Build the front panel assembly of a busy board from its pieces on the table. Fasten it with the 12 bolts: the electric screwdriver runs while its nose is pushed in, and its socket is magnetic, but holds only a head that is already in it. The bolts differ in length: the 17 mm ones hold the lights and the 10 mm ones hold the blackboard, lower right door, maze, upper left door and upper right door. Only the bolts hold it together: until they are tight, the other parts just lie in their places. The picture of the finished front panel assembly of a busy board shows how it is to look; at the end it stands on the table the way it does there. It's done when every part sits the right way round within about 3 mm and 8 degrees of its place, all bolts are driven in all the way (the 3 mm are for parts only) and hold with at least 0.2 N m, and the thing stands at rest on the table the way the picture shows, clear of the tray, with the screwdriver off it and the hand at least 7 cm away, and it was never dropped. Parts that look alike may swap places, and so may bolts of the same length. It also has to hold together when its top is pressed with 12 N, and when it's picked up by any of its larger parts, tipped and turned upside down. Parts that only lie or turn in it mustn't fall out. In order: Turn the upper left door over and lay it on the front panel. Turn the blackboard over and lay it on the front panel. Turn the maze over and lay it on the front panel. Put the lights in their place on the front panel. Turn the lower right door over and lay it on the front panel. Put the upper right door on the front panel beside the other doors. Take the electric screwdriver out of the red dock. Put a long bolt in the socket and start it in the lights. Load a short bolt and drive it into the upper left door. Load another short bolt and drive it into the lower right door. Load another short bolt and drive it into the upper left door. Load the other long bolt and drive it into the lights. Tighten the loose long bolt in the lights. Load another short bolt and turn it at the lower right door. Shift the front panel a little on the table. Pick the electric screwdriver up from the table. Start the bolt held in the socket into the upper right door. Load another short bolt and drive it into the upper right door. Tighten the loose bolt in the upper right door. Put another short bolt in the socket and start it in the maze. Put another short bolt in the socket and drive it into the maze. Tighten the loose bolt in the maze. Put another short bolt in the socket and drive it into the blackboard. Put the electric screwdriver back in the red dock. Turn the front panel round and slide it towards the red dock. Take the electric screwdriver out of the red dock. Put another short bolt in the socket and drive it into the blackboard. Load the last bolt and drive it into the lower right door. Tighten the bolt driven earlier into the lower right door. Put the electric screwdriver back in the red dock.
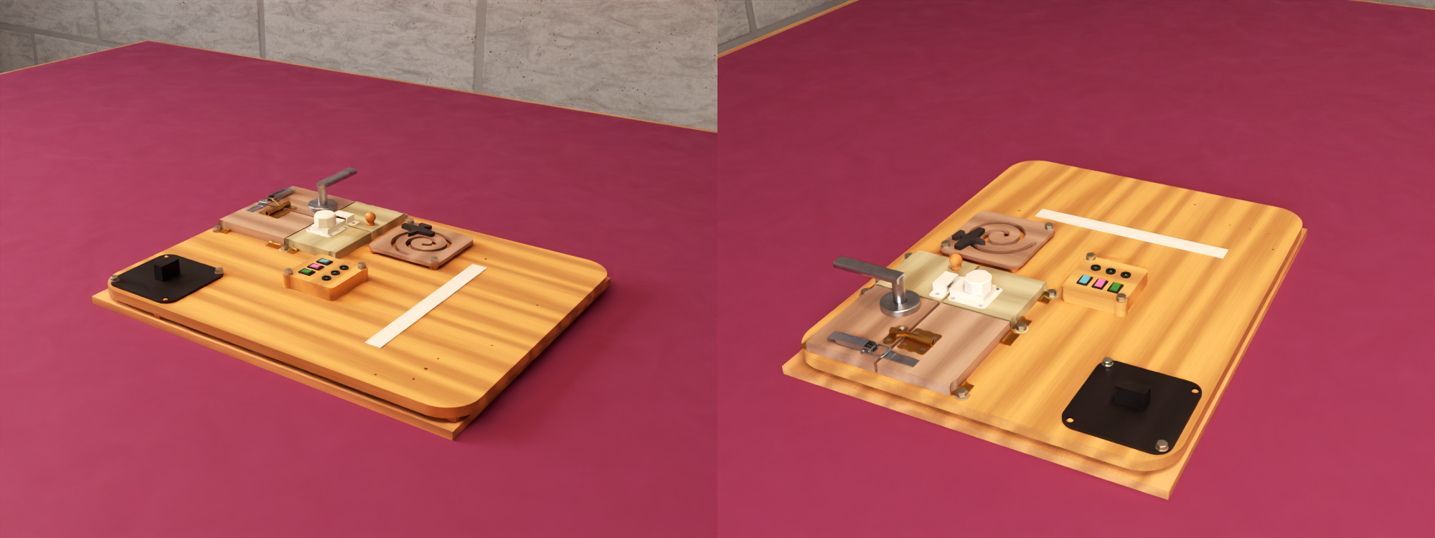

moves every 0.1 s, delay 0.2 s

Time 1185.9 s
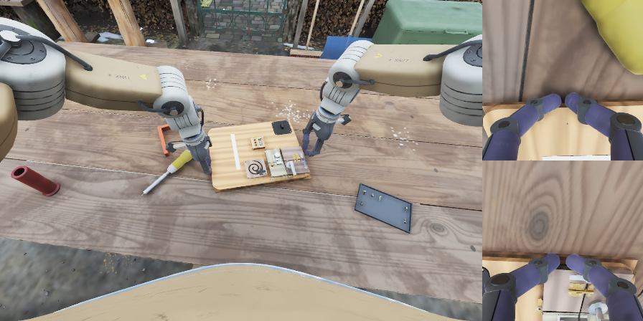C557 R552637348492600498517499401006t500489646i500511647e577540304 L473641335513599502484500599003t500511645i500491646e428538306 E500557

R497499498502500483500
R497498497503500484500
R498499497504500485500
R499499497503500486500
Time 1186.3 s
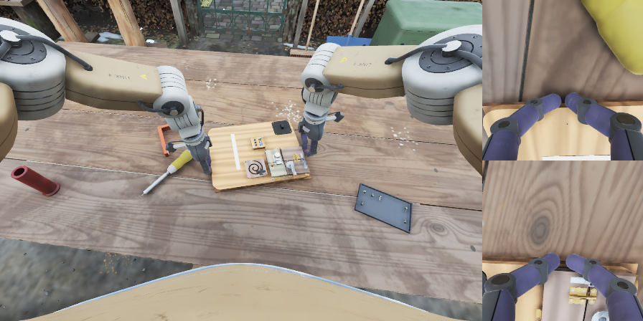C557 R552637348514599500517498401006t500489646i500511647e563541304 L473641335513599502484500599003t500511645i500491646e429538306 E500557

R499499497502500489500
R499498497502499492500
hold
R501498497501500498500
